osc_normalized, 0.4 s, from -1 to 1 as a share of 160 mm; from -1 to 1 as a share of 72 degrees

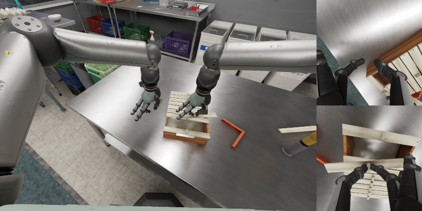R 525 -177 143, 0 0 -100, -6 100 0, 2, tips 0 -12 145, 23 86 142, 0 8 147, -23 84 143. L 558 42 134, 0 0 -100, 58 -82 0, 21, tips 0 20 145, 23 -103 129, 0 -19 147, -23 -103 129. Base. Camera 134 1 644, 66 1 -75, 2 -100 0

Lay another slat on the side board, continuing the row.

[-0.041, 0.175, -0.090, 0.002, 0.001, -0.155, 1.00, 0.000, 0.000, 0.000, 0.000, 0.000, 0.000, 0.000, 0.000, 0.000, 0.000, 0.000, 0.000, 0.001, 0.003, 0.000, 0.000, 0.000, 0.000, 0.66, 0.000, 0.000, 0.000, 0.000, 0.000, 0.000, 0.000, 0.000, 0.000, 0.000, 0.000, 0.000, 0.000, 0.000, 0.000]
